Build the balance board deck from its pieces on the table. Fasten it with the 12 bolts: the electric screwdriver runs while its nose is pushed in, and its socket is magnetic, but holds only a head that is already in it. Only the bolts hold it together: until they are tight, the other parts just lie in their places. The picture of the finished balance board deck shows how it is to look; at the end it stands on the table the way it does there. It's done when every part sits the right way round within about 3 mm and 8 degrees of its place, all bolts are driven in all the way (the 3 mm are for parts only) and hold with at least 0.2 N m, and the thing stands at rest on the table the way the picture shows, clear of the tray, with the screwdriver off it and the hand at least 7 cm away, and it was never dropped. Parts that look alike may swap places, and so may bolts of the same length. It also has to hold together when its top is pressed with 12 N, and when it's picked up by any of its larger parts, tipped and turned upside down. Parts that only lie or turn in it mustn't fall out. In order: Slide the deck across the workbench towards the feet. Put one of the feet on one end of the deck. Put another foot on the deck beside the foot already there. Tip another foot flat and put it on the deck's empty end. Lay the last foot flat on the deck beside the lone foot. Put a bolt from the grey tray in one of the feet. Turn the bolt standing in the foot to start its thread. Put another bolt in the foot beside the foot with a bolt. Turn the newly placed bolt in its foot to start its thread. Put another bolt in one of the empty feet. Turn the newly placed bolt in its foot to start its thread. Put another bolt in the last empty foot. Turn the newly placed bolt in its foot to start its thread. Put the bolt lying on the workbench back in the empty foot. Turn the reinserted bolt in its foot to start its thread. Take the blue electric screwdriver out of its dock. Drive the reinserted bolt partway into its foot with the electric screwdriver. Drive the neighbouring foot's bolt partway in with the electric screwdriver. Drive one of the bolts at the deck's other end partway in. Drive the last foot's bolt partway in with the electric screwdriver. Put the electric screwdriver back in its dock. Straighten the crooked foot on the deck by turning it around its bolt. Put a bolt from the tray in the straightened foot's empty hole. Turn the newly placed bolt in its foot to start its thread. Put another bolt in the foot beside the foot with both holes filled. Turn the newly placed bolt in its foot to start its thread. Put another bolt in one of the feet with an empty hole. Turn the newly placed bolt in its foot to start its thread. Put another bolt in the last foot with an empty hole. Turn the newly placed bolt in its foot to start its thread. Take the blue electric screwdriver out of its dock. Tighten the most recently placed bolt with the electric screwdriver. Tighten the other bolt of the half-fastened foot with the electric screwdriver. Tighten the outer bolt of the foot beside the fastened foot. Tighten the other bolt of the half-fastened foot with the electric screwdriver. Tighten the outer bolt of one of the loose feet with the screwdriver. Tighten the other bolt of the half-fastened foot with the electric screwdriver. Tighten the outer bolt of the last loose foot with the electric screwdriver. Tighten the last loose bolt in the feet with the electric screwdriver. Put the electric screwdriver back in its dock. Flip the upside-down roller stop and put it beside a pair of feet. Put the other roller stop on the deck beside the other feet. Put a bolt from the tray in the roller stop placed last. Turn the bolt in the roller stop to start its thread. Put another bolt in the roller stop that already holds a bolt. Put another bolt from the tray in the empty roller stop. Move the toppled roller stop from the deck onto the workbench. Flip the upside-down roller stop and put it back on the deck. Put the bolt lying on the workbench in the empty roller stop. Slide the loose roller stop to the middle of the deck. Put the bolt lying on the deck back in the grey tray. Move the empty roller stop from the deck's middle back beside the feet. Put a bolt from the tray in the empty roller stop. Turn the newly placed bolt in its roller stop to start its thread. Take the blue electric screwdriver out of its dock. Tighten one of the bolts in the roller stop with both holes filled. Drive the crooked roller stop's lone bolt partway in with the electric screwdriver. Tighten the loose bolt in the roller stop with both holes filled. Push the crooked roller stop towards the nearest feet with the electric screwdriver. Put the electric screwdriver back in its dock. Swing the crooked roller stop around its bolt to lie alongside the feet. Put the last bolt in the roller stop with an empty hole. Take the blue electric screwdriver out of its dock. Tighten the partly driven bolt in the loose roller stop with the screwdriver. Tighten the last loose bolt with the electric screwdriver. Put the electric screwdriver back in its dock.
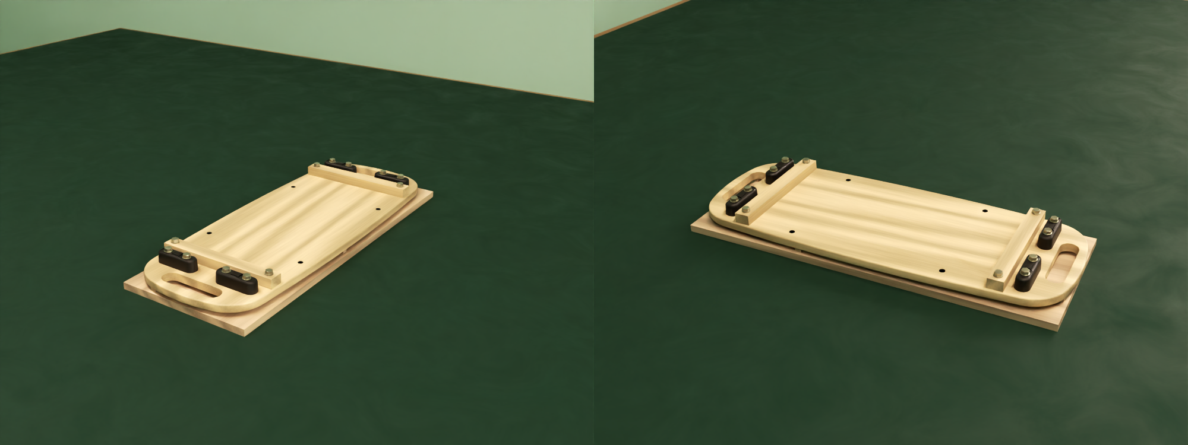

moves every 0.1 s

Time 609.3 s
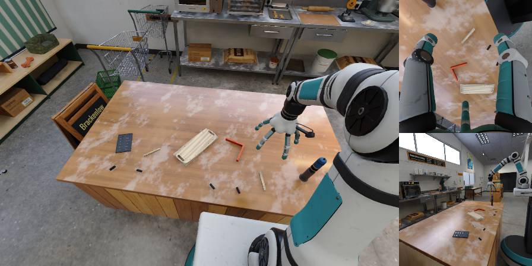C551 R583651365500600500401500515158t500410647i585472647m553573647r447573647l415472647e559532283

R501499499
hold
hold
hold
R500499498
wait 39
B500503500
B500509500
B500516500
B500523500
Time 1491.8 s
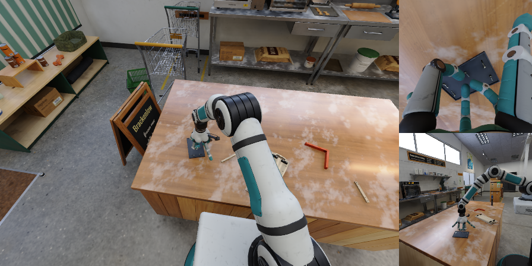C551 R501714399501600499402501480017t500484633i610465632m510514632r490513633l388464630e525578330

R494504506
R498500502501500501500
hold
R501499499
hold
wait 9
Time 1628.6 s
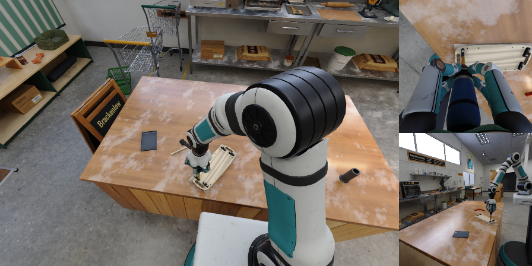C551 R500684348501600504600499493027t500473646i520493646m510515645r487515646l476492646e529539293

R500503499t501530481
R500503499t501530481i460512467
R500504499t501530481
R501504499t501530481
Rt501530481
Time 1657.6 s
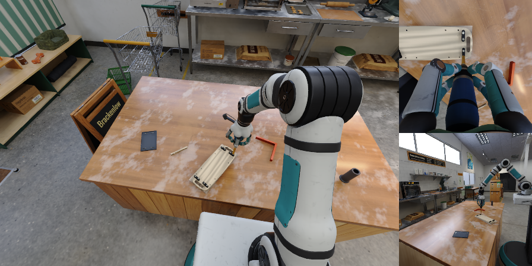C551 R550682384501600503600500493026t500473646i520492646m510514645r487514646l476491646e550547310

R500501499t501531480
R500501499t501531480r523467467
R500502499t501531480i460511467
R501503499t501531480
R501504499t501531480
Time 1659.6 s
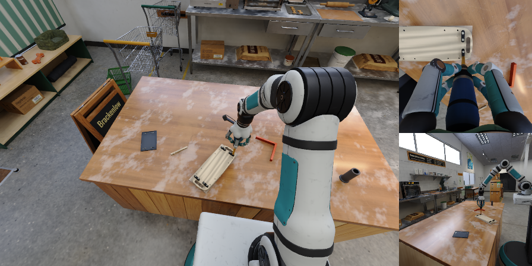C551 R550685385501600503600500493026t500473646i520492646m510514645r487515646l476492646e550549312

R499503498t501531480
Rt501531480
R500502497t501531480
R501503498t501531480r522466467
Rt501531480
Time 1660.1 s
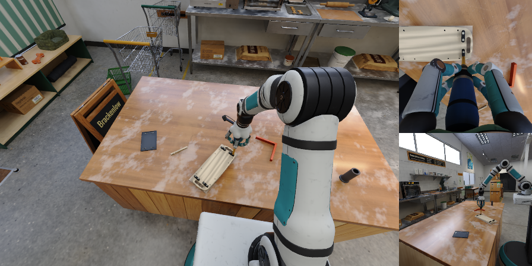C551 R550685385501600503600499493026t500473646i520492646m510514645r487515646l476492646e550549312

Rt501531480
Rt501531480i461512467
Rt501531480
Rt501531480
Rt501531480
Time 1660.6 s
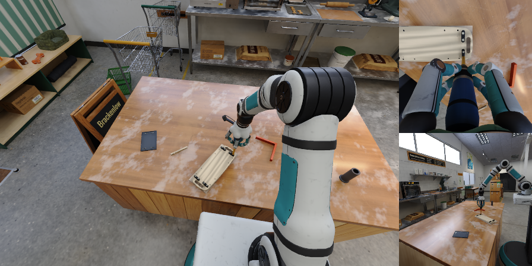C551 R550685385501600503600499493026t500473646i520493646m510514645r487514646l476492646e550549312

R501503498t501531480
Rt501531480
Rt501531480
Rt501531480
Rt501531480
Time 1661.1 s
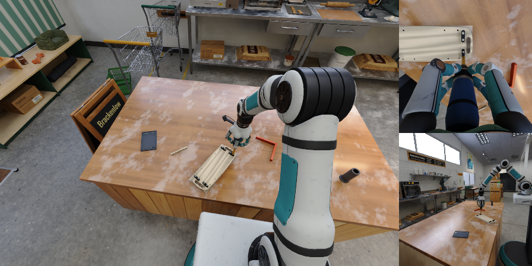C551 R550685385501600503600499493026t500473646i520493646m510514645r487514646l476492646e550549312

R501503498t501531480
Rt501531480
Rt501531480
Rt501531480
R500503498t501531480
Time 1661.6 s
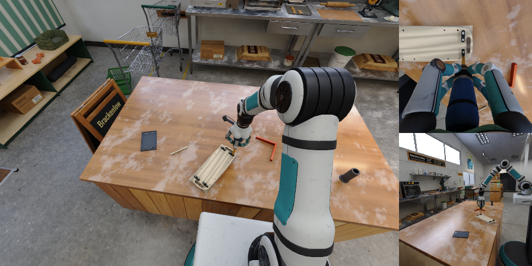C551 R550685385501600503600500493026t500473646i520493646m510514645r487514646l476492646e550549312

Rt501531480
Rt501531480
R501503498t501531480
Rt501531480
Rt501531480
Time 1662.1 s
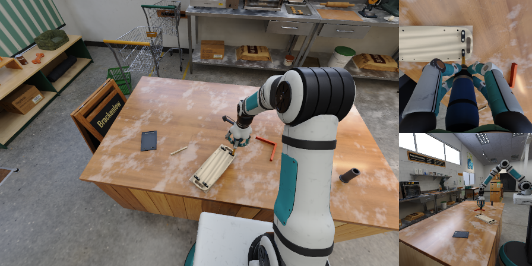C551 R550686385501600503600499493026t500473646i520493646m510514645r487514646l476492646e550549313

Rt501531480
Rt501531480
Rt501531480i461514468l543507465
R501503499t501531480m475473472l543506466
Rt501531480i461513467m478472472l543509465
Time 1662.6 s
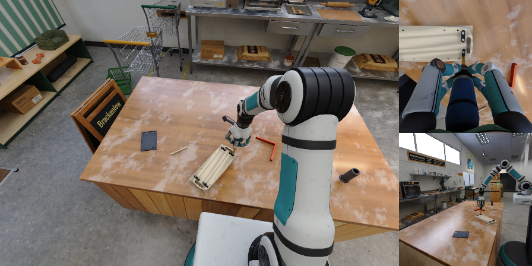C551 R550686385501600503600499493026t500473646i520493646m510514645r487514646l476491646e550549313

Rt501531480
Rt501531480
Rt501531480
Rt501531480
Rt501531480
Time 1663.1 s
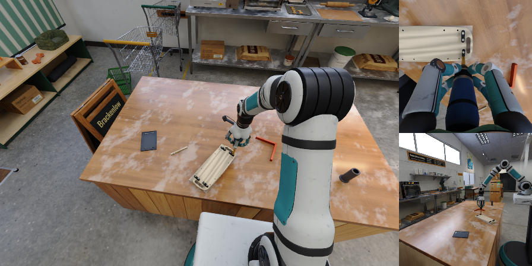C551 R550686385501600503600499493026t500473646i520493646m510514645r487514646l476491646e550549313

Rt501531480
Rt501531480
Rt501531480
Rt501531480
Rt501531480
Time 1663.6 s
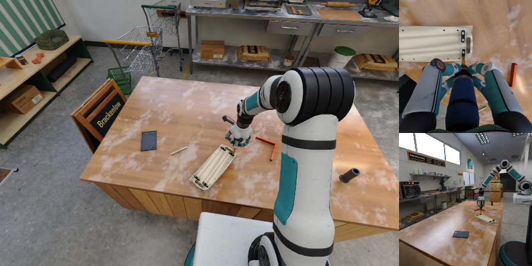C551 R550686385501600503600499493026t500473646i520493646m510514645r487514646l476491646e550549313

Rt501531480l543511465
Rt501531480
Rt501531480
Rt501531480
Rt501531480
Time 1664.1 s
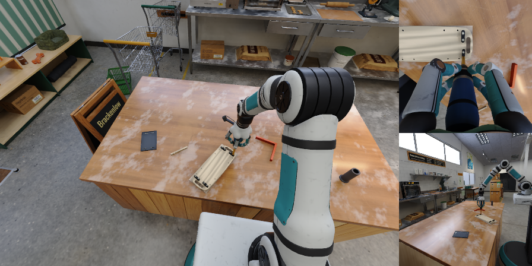C551 R550686385501600503600500493026t500473646i520493646m510514645r487514646l476491646e550549313

R500500498t501531480
R499498497501500499500t501531480
R495497494503500495500t501531480
R490498491506500490500t501531480
R485500488508500487500t501531480i461512468
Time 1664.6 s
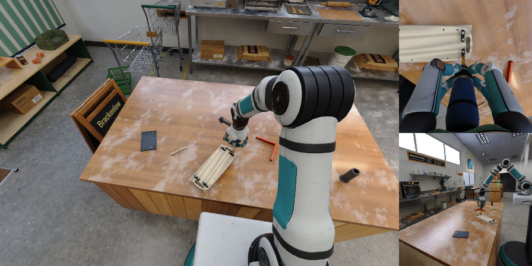C551 R547685382511599509599490492026t500473646i520493646m510514645r487514646l476491646e547547310

R483501487509500485500t501531480
R483503487510500485500t501531480
R483504487510500485500t501531480
R485503489508500486500t501531480r523467467
R488501492507500489500t501531480
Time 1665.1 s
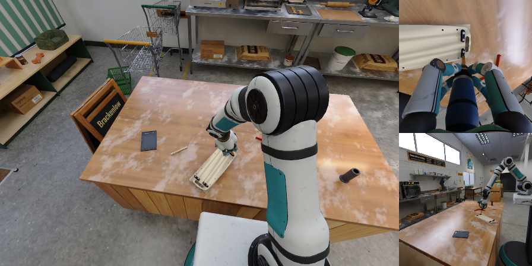C551 R539686377536590525593466489026t500473646i520493646m510514645r487514646l476491646e535546306

R493494495504500494500t501531480
R499488498t501531480
R504486503498500503500t501531480
R508487507495500507500t501531480
R510489511493500512500t501531480
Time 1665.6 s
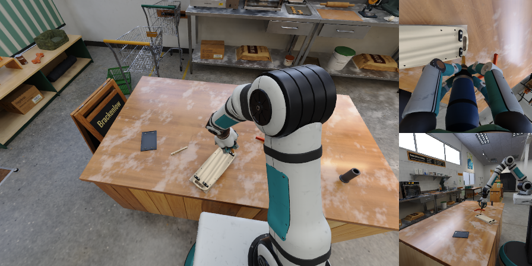C551 R540681379533592523594469490026t500473646i520493646m510514645r487514646l476491646e536544304

R512493513491500515500t501531480
R514494515490500515500t501531480
R514494515491500515500t501531480
R513494514492500515500t501531480
R511496512492500514500t501531480
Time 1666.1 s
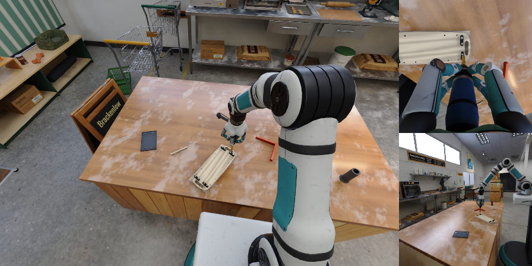C551 R545679387506600506600494492026t500473646i520493646m510514645r487514646l476491646e546546308

R507502507495499509500t501531480
R503507502t501531480
Rt501531480
R500500498t501531480i461511468
Rt501531480
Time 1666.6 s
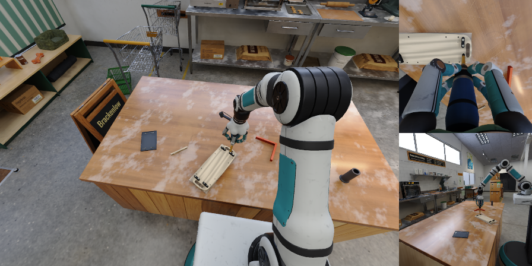C551 R546682388501600503600499493026t500473646i520492646m510514645r487514646l476491646e548549312

Rt501531480
Rt501531480
Rt501531480
Rt501531480
Rt501531480
Rt501531480
Rt501531480
Rt501531480
Rt501531480
Rt501531480
Rt501531480i461512468
R501499499t501531480
R502501498t501531480
R502502497t501531480
R502501498t501531480
R501501499t501531480
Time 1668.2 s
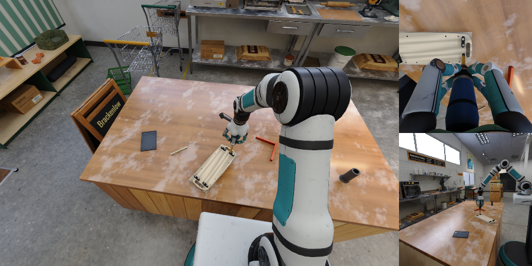C551 R546683387501600503600499493026t500473646i520492646m510514645r487514646l476491646e549549312

R500501499t501531480
R500501498t501531480
R501503498t501531480
R501504498t501531480
R501504498499500500500t501531480
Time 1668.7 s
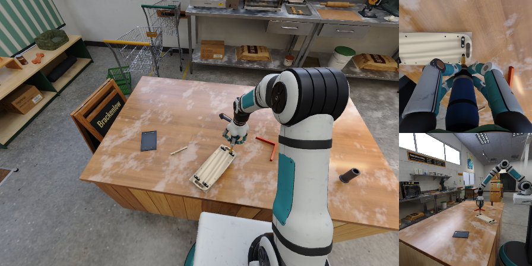C551 R546684388501600504600499493026t500473646i520493646m510514645r487514646l476491646e548550313

Rt501531480
R500503499t501531480
R501504499t501531480
Rt501531480
Rt501531480
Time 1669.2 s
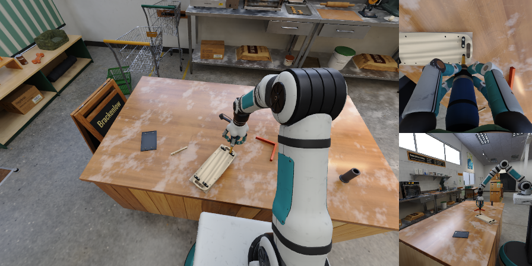C551 R546685388501600503600499493026t500473646i520492646m510514645r487514646l476491646e549550314

Rt501531480
R501502497t501531480
Rt501531480
R502502497t501531480
Rt501531480
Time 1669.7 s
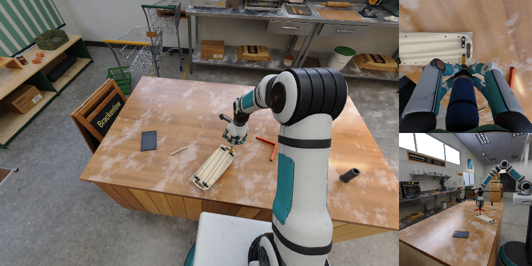C551 R546685387501600503600499493026t500473646i520492646m510514645r487514646l476491646e549550314

R502502498t501531480
R502502499t501531480
R501502500t501531480m477472472
Rt501531480i462515468m474474472r518465468l543506465
R500502499t501531480i461513468m477472472r521466468l543509465
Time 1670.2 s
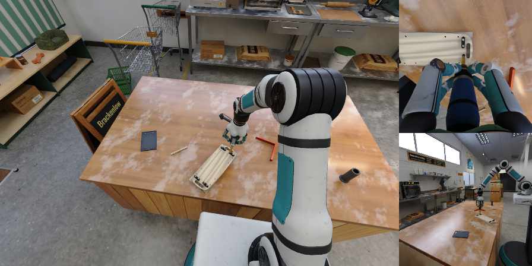C551 R546685388501600503600499494026t500473646i520492646m511514645r488515646l476492646e549551314

R500502498t501531480
R500502497t501531480l543511465
Rt501531480
R501502497t501531480
R502503497t501531480
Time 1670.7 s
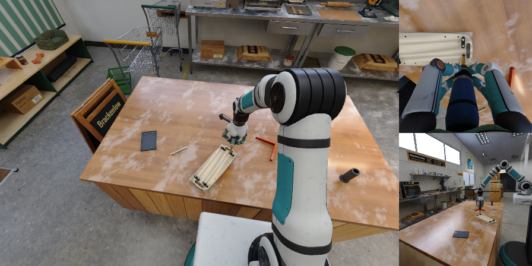C551 R546685388501600503600499493026t500473646i520493646m510514645r487514646l476491646e548550314

R502503498t501531480
Rt501531480
Rt501531480
Rt501531480
Rt501531480
